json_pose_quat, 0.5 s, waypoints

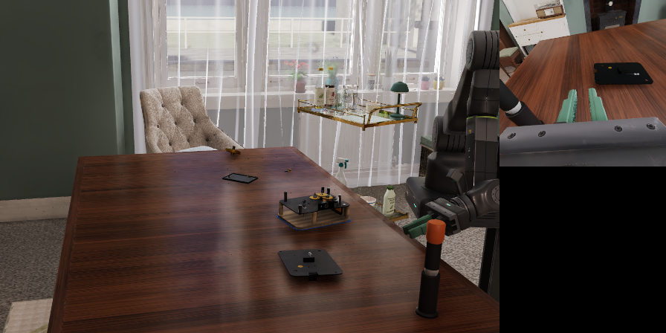R 286 535 892, 90 29 -33, 28 -96 -6, 18. Base. Camera 583 1813 1403, 7 -96 -27, -100 -7 1
{"arm": {"position": [0.286, 0.535, 0.892], "rotation": [0.108, -0.811, -0.097, -0.567], "gripper": 0.018}, "base": [0.000, 0.000, 0.000]}

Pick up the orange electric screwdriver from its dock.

{"arm": {"position": [0.280, 0.592, 0.973], "rotation": [0.138, -0.937, 0.022, -0.320], "gripper": 0.042}}
